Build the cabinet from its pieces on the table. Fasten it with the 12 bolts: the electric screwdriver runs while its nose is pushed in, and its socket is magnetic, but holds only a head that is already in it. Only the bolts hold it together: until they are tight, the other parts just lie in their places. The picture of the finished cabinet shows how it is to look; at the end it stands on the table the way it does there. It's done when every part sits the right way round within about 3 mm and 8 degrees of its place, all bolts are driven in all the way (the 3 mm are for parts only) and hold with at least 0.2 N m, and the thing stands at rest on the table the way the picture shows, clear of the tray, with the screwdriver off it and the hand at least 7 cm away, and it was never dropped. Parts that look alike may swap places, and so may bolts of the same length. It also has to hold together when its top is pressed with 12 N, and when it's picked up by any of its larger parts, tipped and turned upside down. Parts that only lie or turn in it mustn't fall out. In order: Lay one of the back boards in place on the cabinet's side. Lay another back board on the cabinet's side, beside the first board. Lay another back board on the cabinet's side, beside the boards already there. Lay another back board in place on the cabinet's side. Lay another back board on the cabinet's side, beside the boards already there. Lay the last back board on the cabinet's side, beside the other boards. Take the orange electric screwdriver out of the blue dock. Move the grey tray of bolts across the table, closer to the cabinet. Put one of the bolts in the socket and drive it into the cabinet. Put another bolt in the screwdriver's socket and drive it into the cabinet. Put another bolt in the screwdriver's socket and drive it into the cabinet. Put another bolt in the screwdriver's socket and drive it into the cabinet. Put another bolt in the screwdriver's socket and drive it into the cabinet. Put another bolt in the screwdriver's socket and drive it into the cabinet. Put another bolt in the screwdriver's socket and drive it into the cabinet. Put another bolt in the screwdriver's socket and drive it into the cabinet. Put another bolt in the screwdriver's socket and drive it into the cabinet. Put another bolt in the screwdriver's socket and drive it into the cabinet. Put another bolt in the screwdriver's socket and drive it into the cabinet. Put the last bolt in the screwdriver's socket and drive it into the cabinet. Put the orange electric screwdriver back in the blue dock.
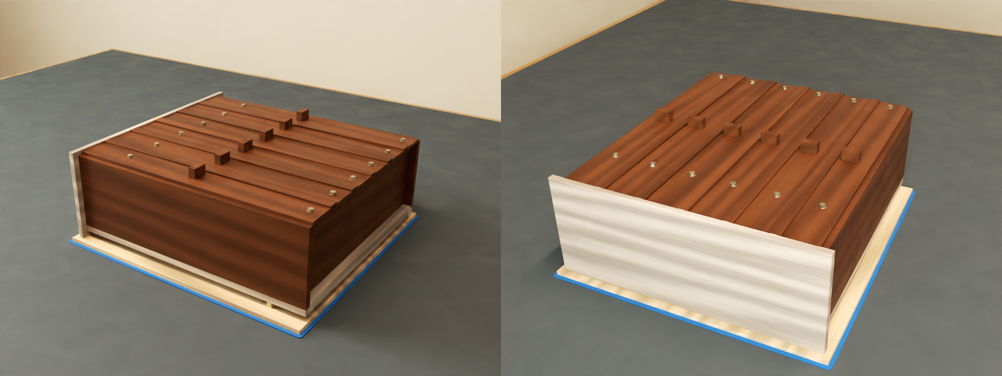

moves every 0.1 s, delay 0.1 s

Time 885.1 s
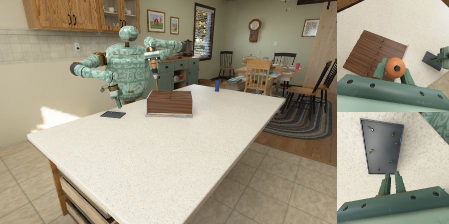C521 R415610560515599505505494600013e342546586 L475548590518583447402514488035e525513659

R497510499499531511500
R499508500499522508500
R499505501499513505500
R499502501499506503500
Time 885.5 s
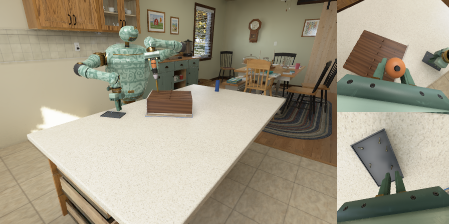C521 R414614559502600501544498590013e347547585 L475548590518583447402514488035e525513659

hold
hold
hold
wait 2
R500499501
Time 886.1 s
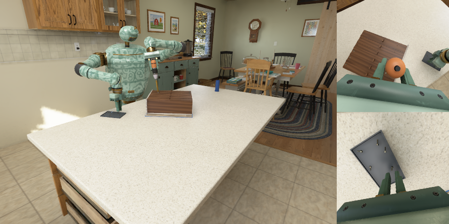C521 R414615559500600500547500588013e348547585 L475548590518583447402514488035e525513659

hold
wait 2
L500499503
L500500504500499499500
L500501503
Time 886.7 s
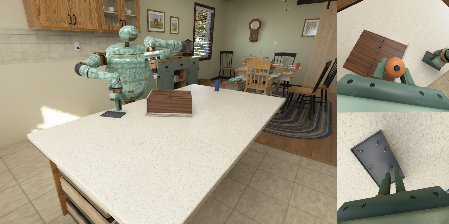C521 R414615559500600500547500588013e348547585 L475549590519583448402514487035e525513659

L499502501
L500502501
L500502501
L499501501
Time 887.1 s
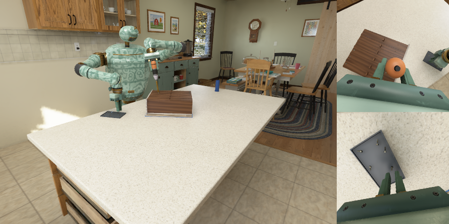C521 R414615559500600500547500588013e348547585 L476550590519583448402514487035e525513659

L498501501
L498500501
L499500501500500502500
L501499501500500503500
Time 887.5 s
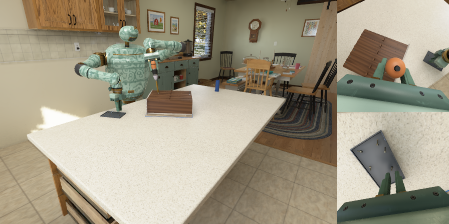C521 R414615559500600500547500588013e348547585 L475550590519583448402514487035e525513658

L504498501500500504500
L506498500500500505500
L507499499500500505500
L508499500500500506500
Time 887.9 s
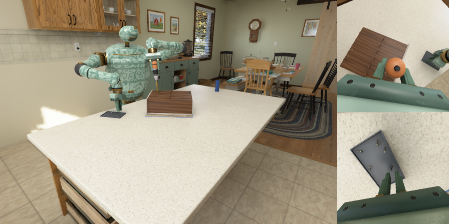C521 R414615559500600500547500588013e348547585 L478550590514584448401508487035e528516661

L508500501500500506500
L508500501500500505500
L505499500
L503500500500500501500
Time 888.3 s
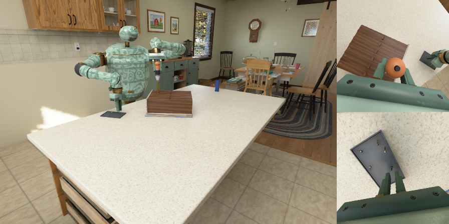C521 R414615559500600500547500588013e348547585 L481551590508585449401501487035e531519664

hold
L500499501499500500500
hold
hold
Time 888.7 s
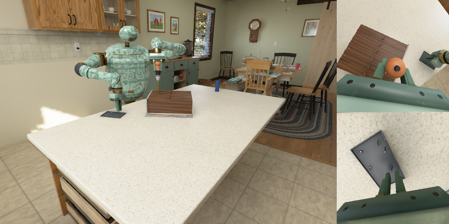C521 R414615559500600500547500588013e348547585 L481551590507585448401500487035e531519664

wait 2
L500501501
L500502501
L500504500
L500504500
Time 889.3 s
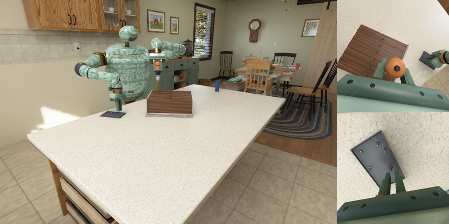C521 R414615559500600500547500588013e348547585 L481551590507585448401500487035e532520665

hold
L500503500
L500504500
hold
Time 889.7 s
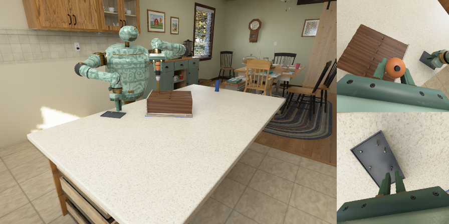C521 R414615559500600500547500588013e348547585 L481552590507585448401500487035e532520665

L500504500
hold
L500504500
L500505500
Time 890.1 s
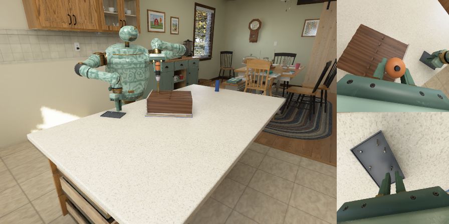C521 R414615559500600500547500588013e348547585 L481552590507585448401501487035e532520665

hold
hold
hold
hold
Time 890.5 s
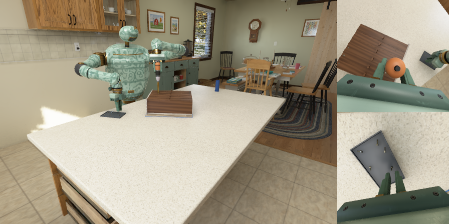C521 R414615559500600500547500588013e348547585 L481552590507585448401501487035e532520665

hold
Le499484506
L500504500
L501504500
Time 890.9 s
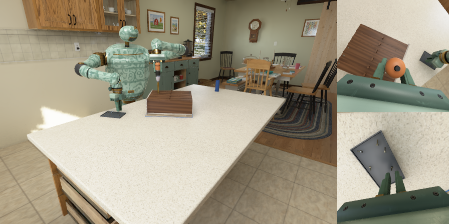C521 R414614559500600500547500588013e348547586 L481552590507585448401500487035e531516666

L501506499
hold
L500505500
R500499500
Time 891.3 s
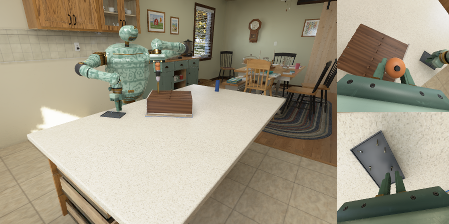C521 R414615559500600500547500588013e348547586 L481553590507585448401500487035e531516666

hold
hold
hold
hold
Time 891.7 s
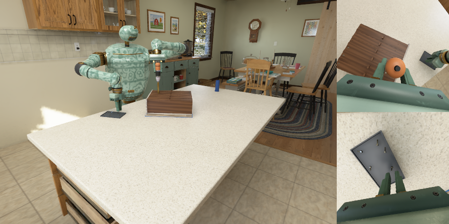C521 R414614559500600500547500588013e348547586 L481553590507585448401500487035e531516666

hold
L500505500
hold
hold
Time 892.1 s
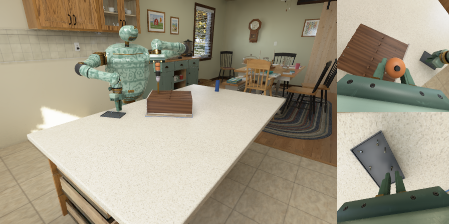C521 R414614559500600500547500588013e348547586 L481553590507585448401500487035e531516666

hold
hold
hold
hold
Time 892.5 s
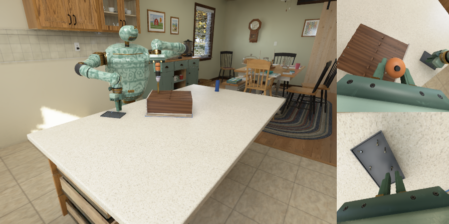C521 R414614559500600500547500588013e348547586 L481553590507585448401500487035e531516666

L500505500
hold
hold
hold
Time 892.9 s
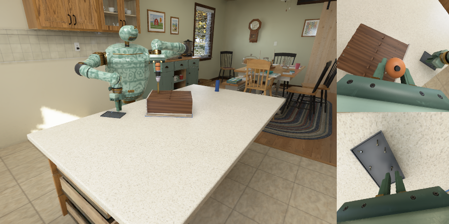C521 R414614559500600500547500588013e348547586 L481553590508585448401500486035e531516666

hold
hold
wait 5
R499501501500501500503
R496503502
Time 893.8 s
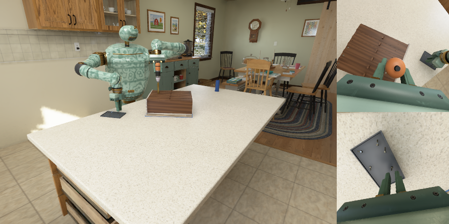C521 R414615559500600500548500588015e348547586 L481553590507585448401501487035e531516666

R493505504500500500497
R492507505
R493508505
R496508503
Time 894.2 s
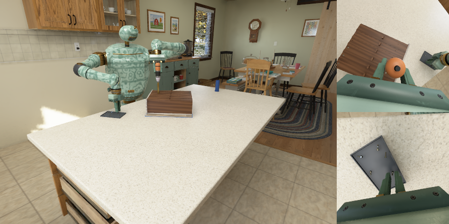C521 R411617561500600500548500588012e344548586 L481553590507585448401501487035e531516666

R498507500
R500505500
R501503500500500500503
hold
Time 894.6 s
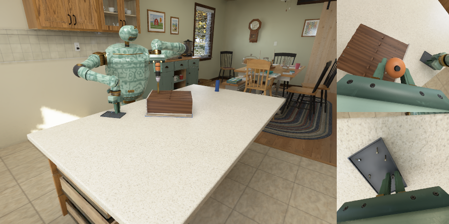C521 R410619561500600500548500588014e344549586 L481553590507585448401501487035e531516666

R501501501500500500496
hold
R500501500
R500501500500500500497
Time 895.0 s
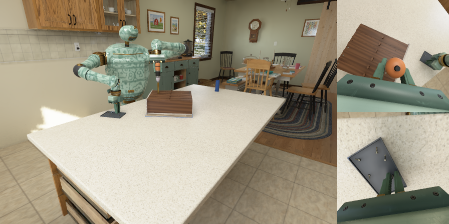C521 R410619562500600500548500588009e344549586 L481553590507585448401501487035e531516666

hold
hold
R499499500
R499496500
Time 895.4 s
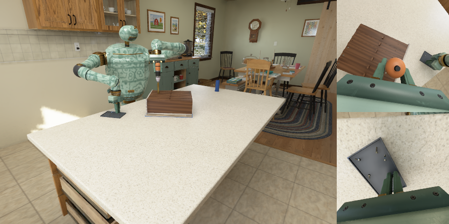C521 R410619562500600500548500588004e344549586 L481553590507585448401500487035e532516666

R499498499
R500499498500500500505
R500500500
hold
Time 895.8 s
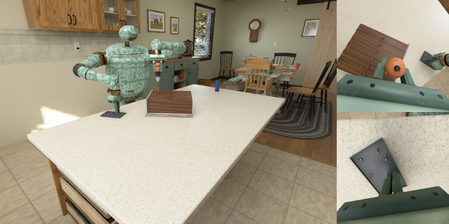C521 R410618561500600500548500588005e344549586 L481553590507585448401501487035e531516666

hold
hold
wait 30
R500500500500500500506
R502498499
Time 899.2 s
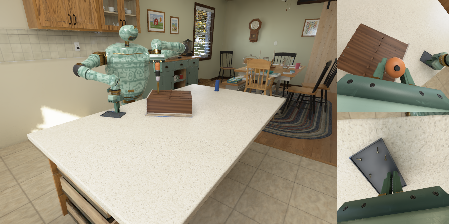C521 R410618562500600500548500588006e344549586 L481553590507585448401501487035e531516666

R504495498
R506493497
R506492497
R506493497
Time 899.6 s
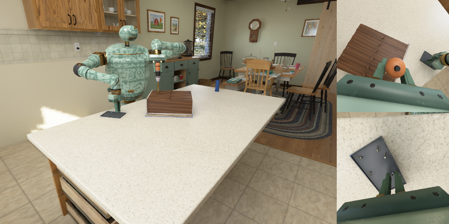C521 R412616561500600500548500588011e346548586 L481553590507585448401501487035e531516666

R506494497500500500505
hold
hold
R500500500500500500497
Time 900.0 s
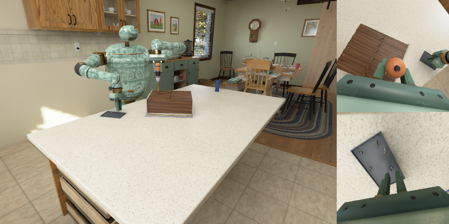C521 R413614560500600500548500588016e347547586 L481553590507585448401500487035e531516666

hold
hold
hold
hold
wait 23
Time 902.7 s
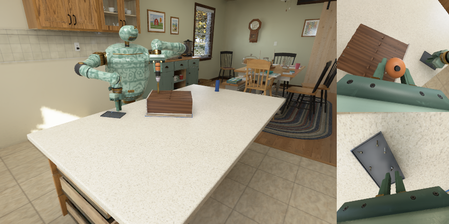C521 R413614560500600500548500588013e347547586 L481553590507585448401501487035e531516666

hold
hold
hold
hold
